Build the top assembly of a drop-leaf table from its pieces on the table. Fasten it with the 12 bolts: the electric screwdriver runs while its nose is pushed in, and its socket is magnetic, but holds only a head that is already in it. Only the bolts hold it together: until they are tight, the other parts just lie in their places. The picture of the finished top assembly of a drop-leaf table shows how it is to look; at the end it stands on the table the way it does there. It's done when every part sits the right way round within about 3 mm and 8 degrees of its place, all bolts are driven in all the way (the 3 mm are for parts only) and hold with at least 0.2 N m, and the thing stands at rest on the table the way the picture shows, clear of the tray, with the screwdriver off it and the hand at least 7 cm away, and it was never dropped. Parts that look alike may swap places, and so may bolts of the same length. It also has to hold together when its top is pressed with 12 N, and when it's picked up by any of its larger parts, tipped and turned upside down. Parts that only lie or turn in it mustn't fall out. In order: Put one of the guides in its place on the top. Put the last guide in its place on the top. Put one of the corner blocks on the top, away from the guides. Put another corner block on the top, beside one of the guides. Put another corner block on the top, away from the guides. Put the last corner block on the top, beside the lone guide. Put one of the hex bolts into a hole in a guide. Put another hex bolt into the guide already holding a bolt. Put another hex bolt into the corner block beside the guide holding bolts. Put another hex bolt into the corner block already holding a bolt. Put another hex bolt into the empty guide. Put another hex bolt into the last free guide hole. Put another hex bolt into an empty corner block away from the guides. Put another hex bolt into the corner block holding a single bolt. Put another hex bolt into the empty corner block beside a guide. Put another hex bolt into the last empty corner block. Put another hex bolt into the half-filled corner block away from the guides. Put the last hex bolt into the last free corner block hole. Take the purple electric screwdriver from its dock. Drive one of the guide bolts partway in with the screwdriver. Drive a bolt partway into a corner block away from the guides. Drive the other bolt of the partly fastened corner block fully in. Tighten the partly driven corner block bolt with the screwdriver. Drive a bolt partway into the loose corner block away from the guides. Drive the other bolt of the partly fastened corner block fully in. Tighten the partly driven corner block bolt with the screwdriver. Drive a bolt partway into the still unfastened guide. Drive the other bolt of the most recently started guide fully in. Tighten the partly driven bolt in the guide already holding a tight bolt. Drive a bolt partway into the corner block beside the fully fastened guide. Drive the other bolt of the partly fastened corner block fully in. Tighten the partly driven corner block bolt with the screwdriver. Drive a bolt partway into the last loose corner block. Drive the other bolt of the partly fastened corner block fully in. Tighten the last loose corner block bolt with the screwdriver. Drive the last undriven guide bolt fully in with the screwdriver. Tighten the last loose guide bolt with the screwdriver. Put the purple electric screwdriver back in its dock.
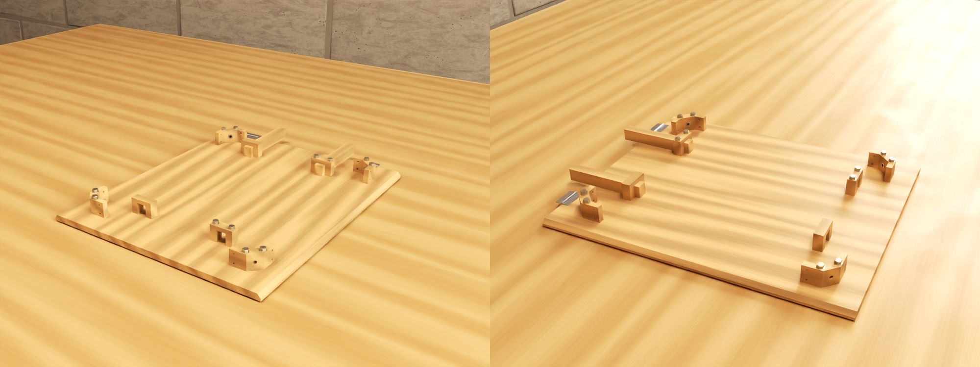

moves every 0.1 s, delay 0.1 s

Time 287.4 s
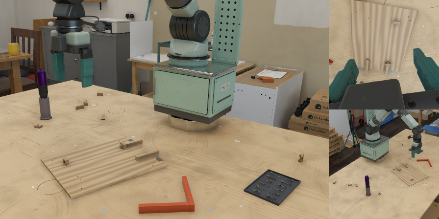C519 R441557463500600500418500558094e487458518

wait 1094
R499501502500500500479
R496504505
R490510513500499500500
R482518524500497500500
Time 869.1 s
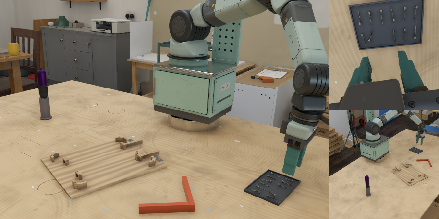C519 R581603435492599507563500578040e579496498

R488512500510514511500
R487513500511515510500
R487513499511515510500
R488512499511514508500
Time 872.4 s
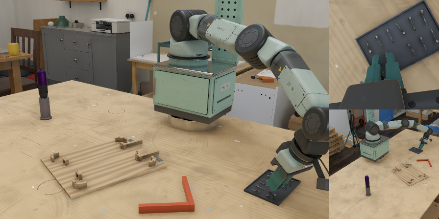C519 R572615434477588541587500549011e567534484

R500507500
R500504500
hold
R500501500
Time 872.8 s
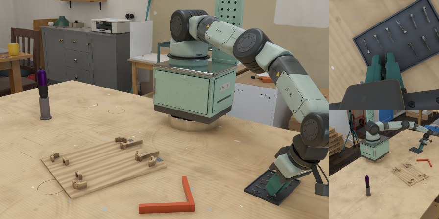C519 R572618434477588541588500548011e566537484

hold
hold
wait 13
R500501500
hold
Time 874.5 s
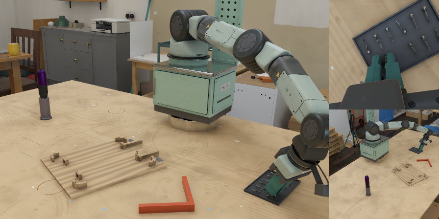C519 R572618434477588541588500548011e565537484

R500502500
hold
R500502500
hold
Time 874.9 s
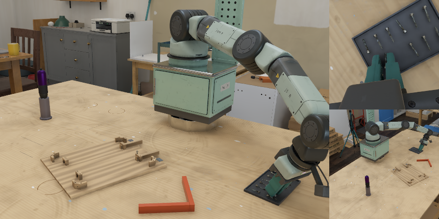C519 R572619434477588541588500548011e565538484

hold
hold
R502501501
R503501501
R504502501
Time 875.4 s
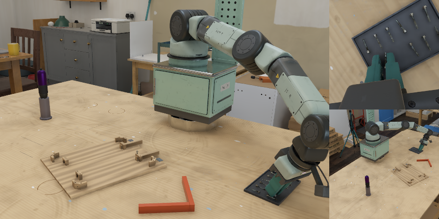C519 R572619434477588541588500548011e565538484

R503502501
R502501502
hold
hold
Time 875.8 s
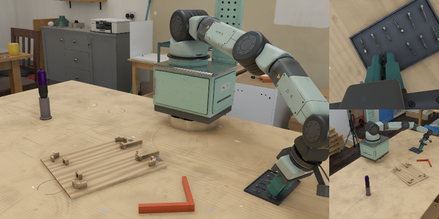C519 R573619435477588541588500548011e566538484

R500502500
hold
R500501500
hold
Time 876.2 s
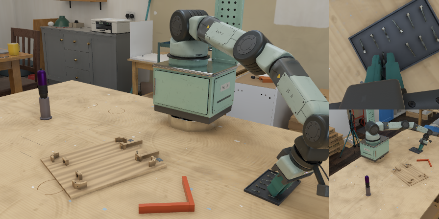C519 R573619435477588541588500548011e566538484

hold
hold
hold
hold
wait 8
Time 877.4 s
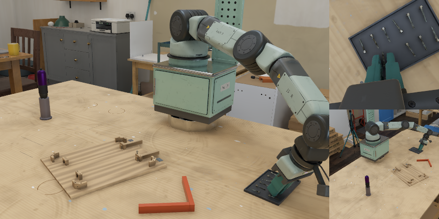C519 R573619435477588541588500548011e566538484

hold
hold
hold
Re492497496
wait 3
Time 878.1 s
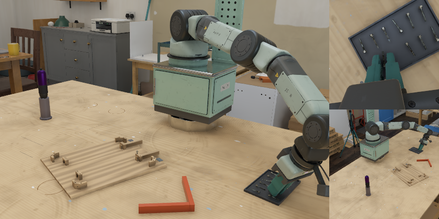C519 R573619435477588541588500548011e564537483

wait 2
R500502501
R501502501
R501501501
hold
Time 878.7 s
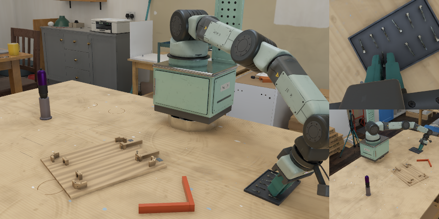C519 R574619435477588541588500548011e564537483

hold
hold
hold
hold
